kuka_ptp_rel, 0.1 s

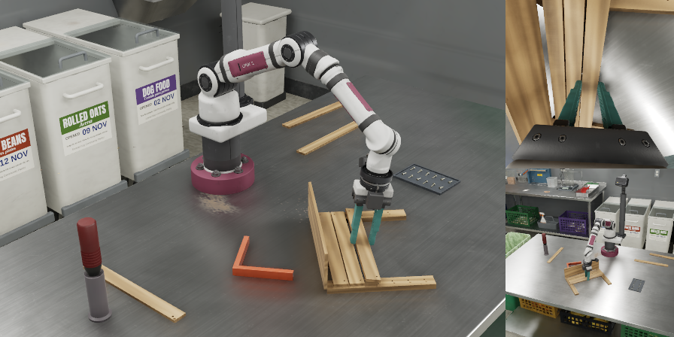R joints 2 58 70 -26 67 29, 485 -45 33, -10 -10 -99, 70 70 -14, 30. Camera 1293 -1259 952, -61 65 -45, 74 67 -3

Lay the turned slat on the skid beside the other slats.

PTP_REL {A1 -0.03, A2 0.15, A3 -0.04, A4 -0.01, A5 -0.08, A6 0.11}
GRIP(45.4)
